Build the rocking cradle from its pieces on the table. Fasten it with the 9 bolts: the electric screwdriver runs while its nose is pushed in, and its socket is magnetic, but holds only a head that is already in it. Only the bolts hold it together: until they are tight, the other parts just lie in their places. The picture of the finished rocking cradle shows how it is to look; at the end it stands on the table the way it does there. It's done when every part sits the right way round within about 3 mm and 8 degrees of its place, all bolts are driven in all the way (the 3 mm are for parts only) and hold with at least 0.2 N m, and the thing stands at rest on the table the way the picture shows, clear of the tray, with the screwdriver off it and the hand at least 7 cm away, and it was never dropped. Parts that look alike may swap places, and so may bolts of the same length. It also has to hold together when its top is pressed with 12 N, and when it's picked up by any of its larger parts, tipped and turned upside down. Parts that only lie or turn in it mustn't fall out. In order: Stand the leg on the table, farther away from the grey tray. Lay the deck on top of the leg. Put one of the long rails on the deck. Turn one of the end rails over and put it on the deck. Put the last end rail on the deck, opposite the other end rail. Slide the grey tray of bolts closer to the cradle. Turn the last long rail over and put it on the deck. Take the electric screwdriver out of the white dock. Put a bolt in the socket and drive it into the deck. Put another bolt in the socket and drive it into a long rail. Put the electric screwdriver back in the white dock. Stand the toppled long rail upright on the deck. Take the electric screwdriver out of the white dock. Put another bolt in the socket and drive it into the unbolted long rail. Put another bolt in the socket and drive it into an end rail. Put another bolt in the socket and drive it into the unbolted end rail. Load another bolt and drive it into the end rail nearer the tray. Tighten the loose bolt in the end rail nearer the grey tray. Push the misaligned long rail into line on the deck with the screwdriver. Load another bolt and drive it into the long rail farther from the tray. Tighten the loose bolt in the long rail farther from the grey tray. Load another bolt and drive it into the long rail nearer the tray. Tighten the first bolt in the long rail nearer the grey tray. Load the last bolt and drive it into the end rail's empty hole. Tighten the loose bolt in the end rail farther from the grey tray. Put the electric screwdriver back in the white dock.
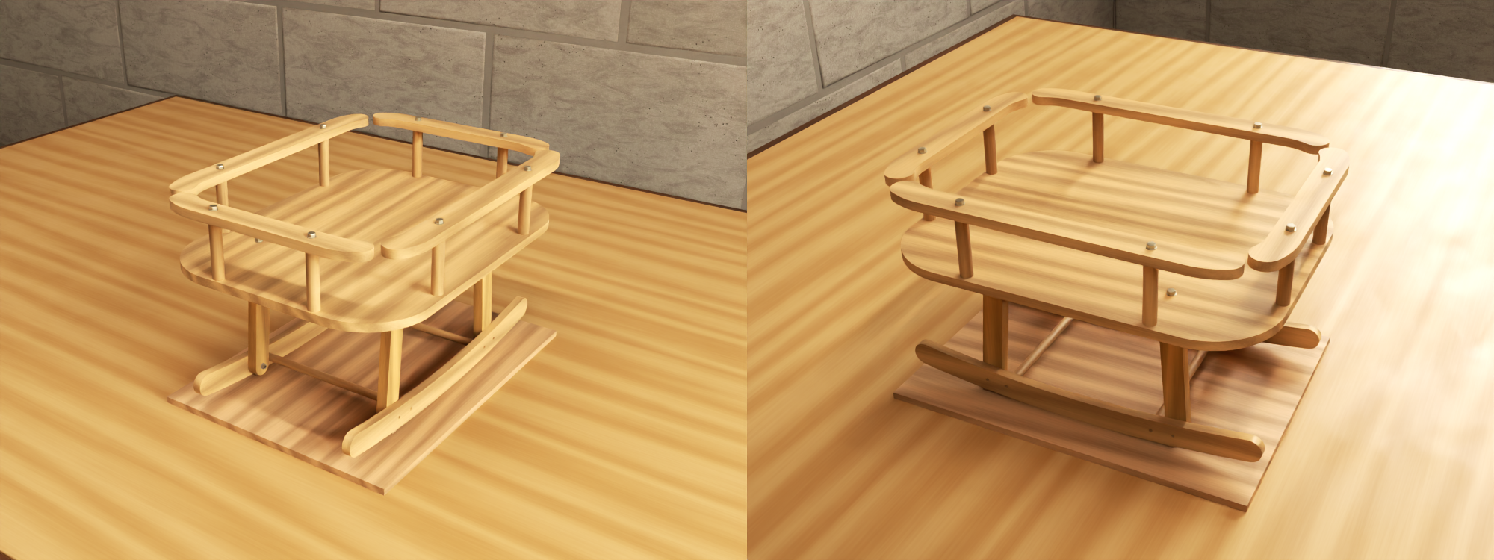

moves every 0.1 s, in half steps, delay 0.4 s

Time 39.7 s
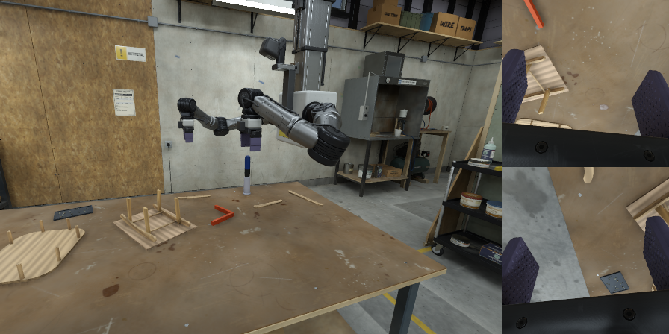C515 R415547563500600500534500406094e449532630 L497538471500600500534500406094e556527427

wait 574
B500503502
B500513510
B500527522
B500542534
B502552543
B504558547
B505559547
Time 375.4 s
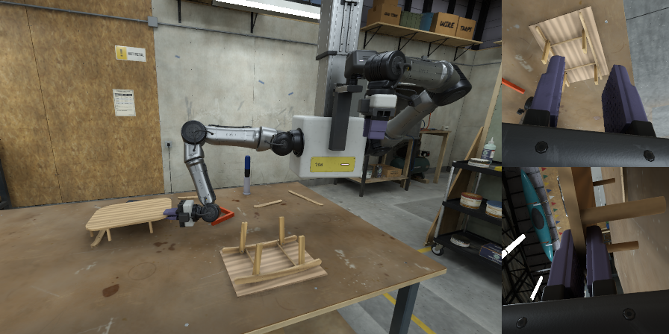C515 R413606464400506499506600499007e438530494 L582517413499600500485500401035e655478450

Re566500540 L496472498e551342366
Re570498541 L496474498e552336362
Re575498540 L496478498e557332358
Re579496541 L494480497e558328354
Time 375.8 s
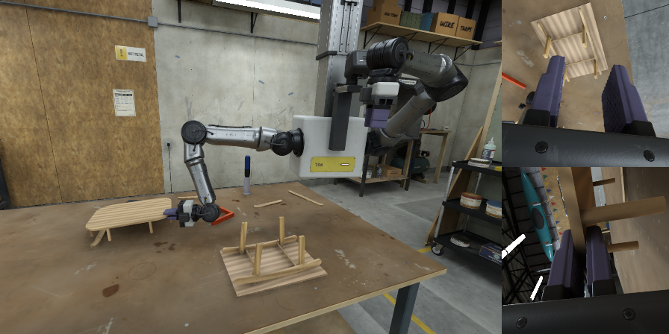C515 R413606464400506499506600499007e438530494 L582510413498600500485500401035e654475453

Re582496542 L496482496e561326351
Re585496542 L494484497e563322350
Re586496540 L494486497e566320347
Re589494540 L494488497e566318344
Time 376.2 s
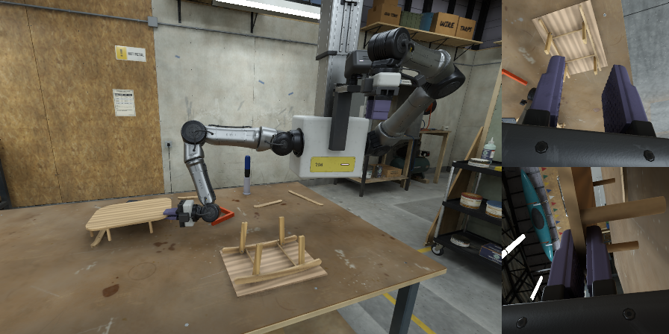C515 R413606464400506499506600499007e438530494 L582505413498600500485499401035e652473455

Re592494541 L494492497e567318343
Re592494541 L494494497e569318341
Re592494541 Le570318340
Re592494541 Le570318340
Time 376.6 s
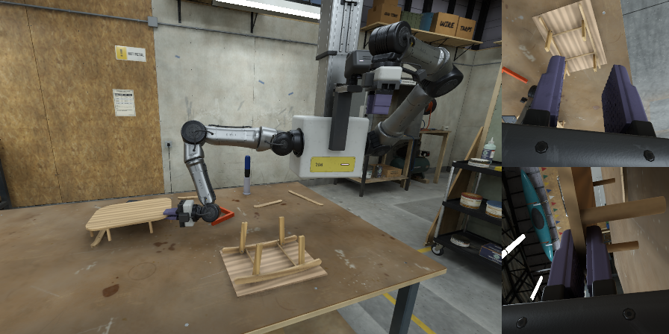C515 R413606464400506499506600499007e438530494 L582501413497600499485499401035e651472456

Re592494541 Le570318340
Re592494541 Le570318340
Re592494541 Le570318340
Re592494541 Le569318341
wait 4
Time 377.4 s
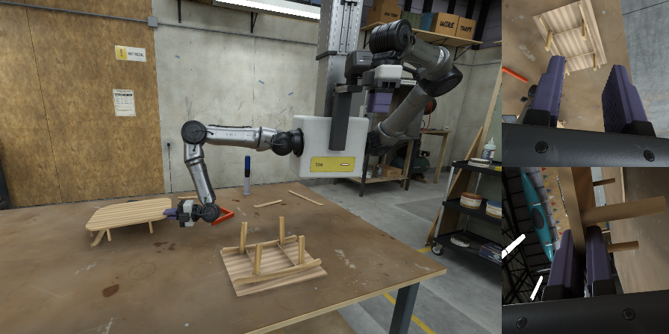C515 R413605464400506499506600499007e438530494 L582501413497600499485499401035e651471456

hold
hold
hold
hold
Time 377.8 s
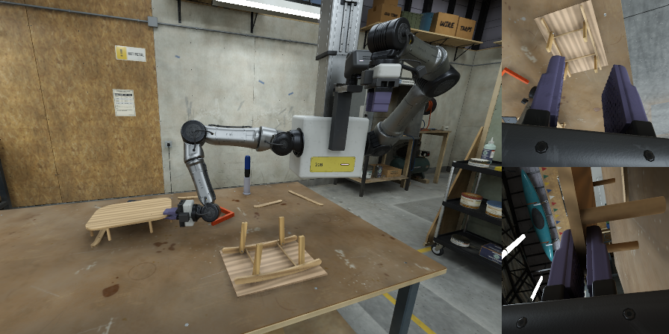C515 R413605464400506499506600499007e438530494 L581500413500600501485501401035e649472456

hold
hold
hold
hold
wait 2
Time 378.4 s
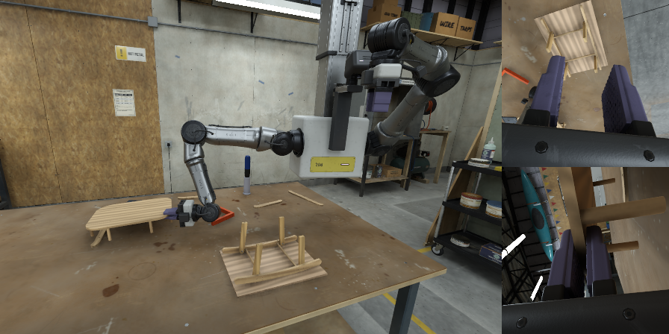C515 R414605464400506499506600499007e438530494 L582500413500600501485501401035e649472456

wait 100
R499496501 L500498500
R499490501 L500492500
R499480499 L500484500e500482500
R499470499 L500474500e501468499
R499462499 L499464499e501460499
R499456501 L499456499e500456500
R499446501 L499448501e500446500
R497438500 L500440500e501438499
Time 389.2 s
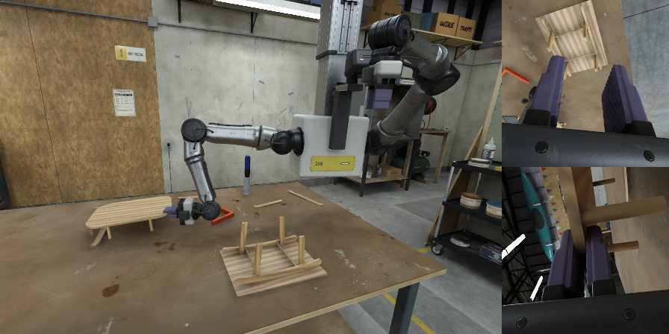C515 R414602465400506499506600499007e438528494 L582497413500600501485501401035e649470456

R499432499 L500434500e503432497
R499426499 L500430500e504422496
R500426500e499426499 L497428500e507414490
R499424501501498504500e496426498 L497426500e511406485
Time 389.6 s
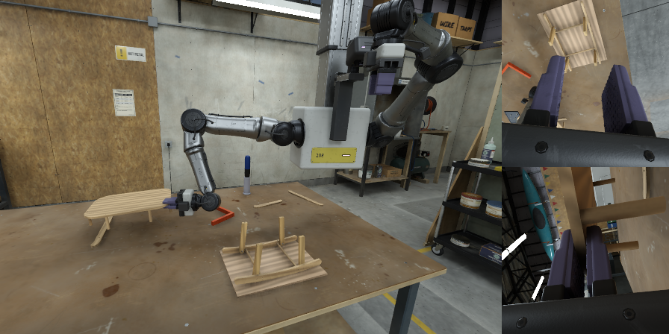C515 R414592465400506499506600499007e438518494 L582487413499600501485501401035e649461456

R499424499e494428500 L499426499e515400481
R499424499501500504500e492428500 L499428499e519392477
R500430500e490434498 L497430497e524388470
R499434501e489438497 L496434498e528386466
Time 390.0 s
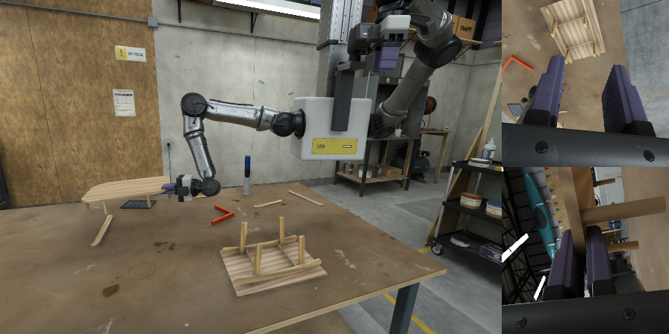C515 R414577465400506499506600499007e439503494 L582472413499600500485500401035e647449458

R497440500e486444497 L496440498e531384463
R499446499e486450497 L496448498e536386462
R500454500e483458496 L497456497e536392459
R500464500e483468496 L497466497e537402458
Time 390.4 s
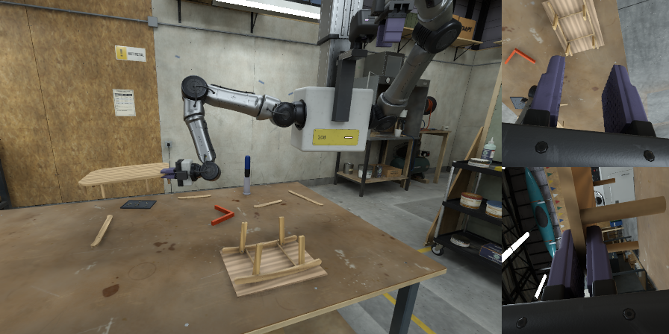C515 R414562465400506499506600500007e440487495 L582456413498600500485499401035e645437461

R499474501e483478496 L497476497e536414459
R499486501e486488497 L496486498e533428462
R500494500e489498497 Le528444466
Le522460471
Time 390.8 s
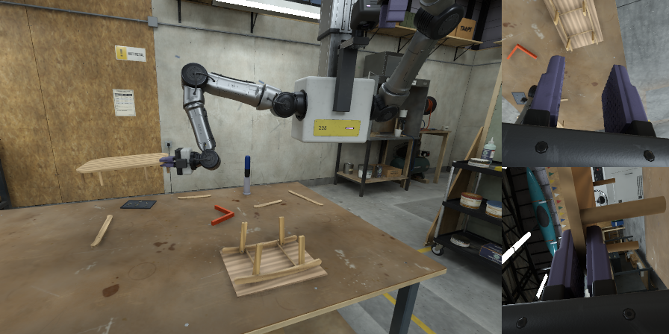C515 R414552464400506499506600500007e440476495 L582447413498600500485499401035e645426461

Le515472481
L499500499
hold
hold
